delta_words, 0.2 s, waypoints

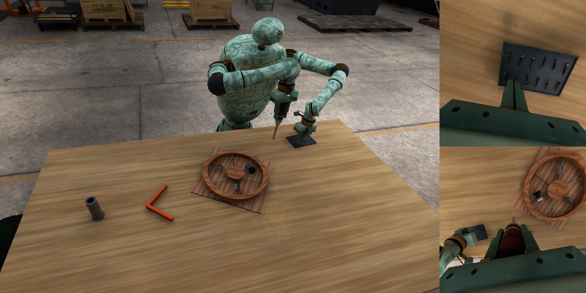R 311 595 897, 4 99 -10, -93 0 -36, 35. L 503 839 1020, -4 100 -2, 95 4 30, 2. Base. Camera 1631, 4 66 75, 100 -6 0

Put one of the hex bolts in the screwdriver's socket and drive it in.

R up 1 close 10 L left 15 up 8 near 9 tipnear 2 ccw 9 tipleft 7 close 2
